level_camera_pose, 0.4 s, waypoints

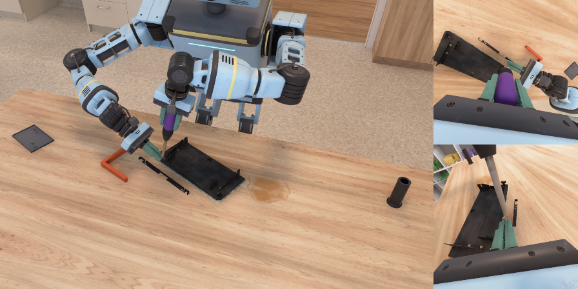R -185 866 953, 75 53 -39, -46 1 -89, 2. L -135 698 920, -23 97 12, -92 -25 29, 34. Base. Camera 942, 1 65 76, 100 -1 0
R454716488575553461454501411002 L466675480477597512408475529034 B500500500

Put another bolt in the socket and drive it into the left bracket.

R454716488575553461454501411000 L467674482477597512408475529025
